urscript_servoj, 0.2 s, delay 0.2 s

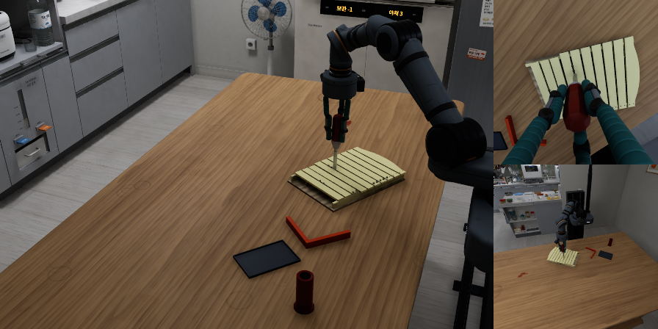R joints 6 34 44 70 -23 77 121, 562 -311 152, 0 -2 -100, -4 -100 2, 32. Torso joints 710. Base. Camera 192 1249 945, 34 -80 -49, -92 -39 -2
servoj([0.1022, 0.5933, 0.7684, 1.2188, -0.3997, 1.3503, 2.1172])
rq_move(190)
set_torso([0.710])
set_base([0.000, 0.000, 0.0000])

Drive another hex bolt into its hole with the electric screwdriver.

servoj([0.1055, 0.5870, 0.7678, 1.2131, -0.4041, 1.3631, 2.1160])
rq_move(216)
